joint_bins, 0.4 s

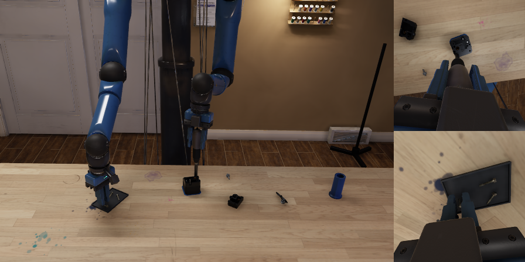R joints 2 30 42 0 -72 123, 580 -236 29, 0 0 -100, -82 58 0, 12. L joints -18 1 111 0 -100 0, 460 91 190, 20 -7 -98, -31 -95 0, 37. Torso joints 781. Base. Camera 1616 54 877, -88 3 -48, 2 100 3

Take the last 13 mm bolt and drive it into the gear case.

128 135 106 128 142 123 33 128 128 128 128 128 128 0 128 128 128 128
